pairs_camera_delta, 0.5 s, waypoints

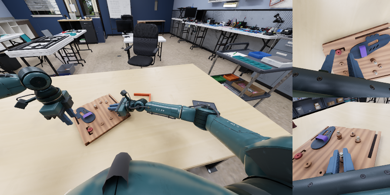R -217 61 601, -92 11 38, 22 -68 70, 11. L -341 96 441, 0 74 67, -20 -66 73, 32. Base. Head -12 42. Camera 498, 0 -75 -67

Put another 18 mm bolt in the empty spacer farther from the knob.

R: position x=+1 y=+1 z=+1 grip=-11 | base forward=+0 left=+0 turn_left=+0.0
